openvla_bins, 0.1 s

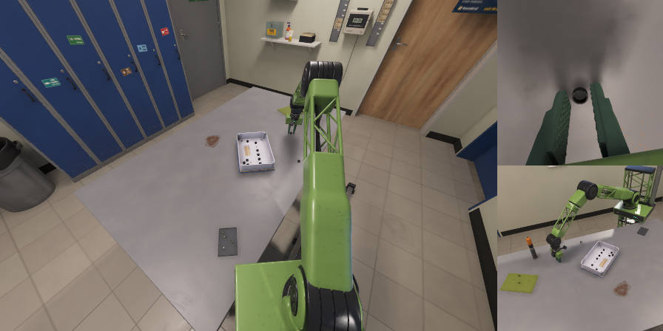R 313 -237 1260, 0 70 72, -99 -10 9, 25. Base. Head -4 46. Camera 745, 0 -70 -72

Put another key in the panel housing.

128 128 128 128 128 128 19 128 128 128 128 128
